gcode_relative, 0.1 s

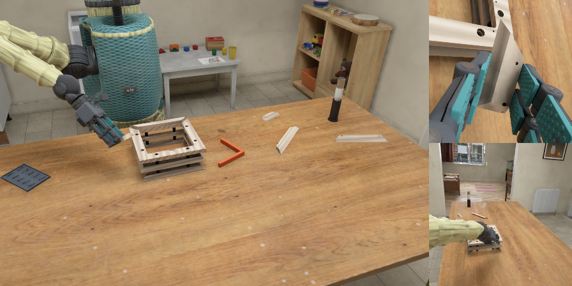R 698 -120 153, 51 54 -67, 86 -35 37, 32. Base. Camera 1810 -151 816, -79 28 -54, 33 94 1

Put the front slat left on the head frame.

G91 G1 X2.9 Y3.8 Z0.3 A2.6 B3.6 C-5.1 S30.0
